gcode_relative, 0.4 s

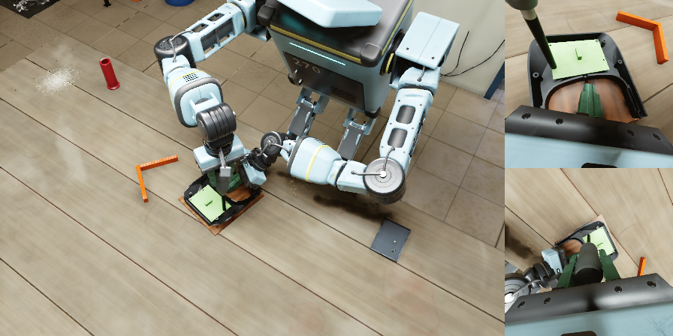R 562 -44 179, 1 0 -100, 87 -49 1, 37. L 497 -79 21, 57 -43 -70, -60 -80 0, 0. Base. Camera 1036 376 1062, -49 -34 -80, -56 83 -1

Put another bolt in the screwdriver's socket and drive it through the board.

T1 G91 G1 X0.1 Y-1.0 Z6.0 A0.0 B0.0 C0.0 S0.2
